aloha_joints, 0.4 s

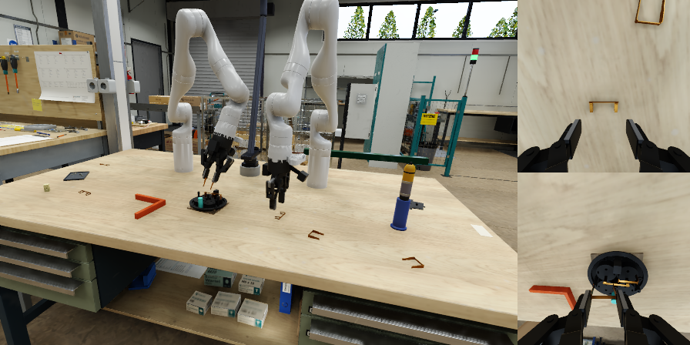R joints 44 35 -19 106 43 51 77, 387 -30 108, 30 -22 -93, 23 96 -15, 35. L joints 9 33 -10 119 12 29 75, 422 222 55, 0 0 -100, 97 -23 0, 61. Camera 1278 377 410, -93 -24 -29, -26 96 3
[0.160, 0.582, -0.176, 2.070, 0.209, 0.502, 1.314, 0.72, 0.776, 0.619, -0.324, 1.848, 0.750, 0.894, 1.351, 0.41]

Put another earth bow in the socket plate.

[0.160, 0.582, -0.176, 2.070, 0.209, 0.502, 1.314, 0.72, 0.777, 0.628, -0.320, 1.853, 0.757, 0.881, 1.342, 0.30]
